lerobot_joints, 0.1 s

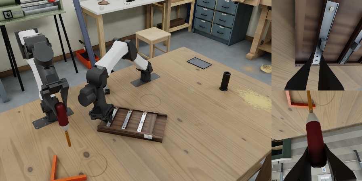R joints -4 -20 98 56 90 0, 359 -321 258, 71 -5 -70, 6 100 0, 35. L joints 64 48 56 68 104 12, 286 -101 38, 27 -2 -96, 75 63 20, 20. Camera 1027 -464 782, -67 47 -58, 59 81 -2
{"right_j1.pos": -4.0, "right_j2.pos": -20.1, "right_j3.pos": 98.4, "right_j4.pos": 56.5, "right_j5.pos": 89.8, "right_j6.pos": -0.5, "right_grip.pos": 46, "left_j1.pos": 64.4, "left_j2.pos": 47.6, "left_j3.pos": 56.1, "left_j4.pos": 68.1, "left_j5.pos": 103.6, "left_j6.pos": 12.2, "left_grip.pos": 26}

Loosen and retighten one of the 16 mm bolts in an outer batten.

{"right_j1.pos": -4.0, "right_j2.pos": -20.1, "right_j3.pos": 98.4, "right_j4.pos": 56.5, "right_j5.pos": 89.8, "right_j6.pos": -0.5, "right_grip.pos": 40, "left_j1.pos": 64.4, "left_j2.pos": 47.6, "left_j3.pos": 56.1, "left_j4.pos": 68.1, "left_j5.pos": 103.7, "left_j6.pos": 12.3, "left_grip.pos": 25}
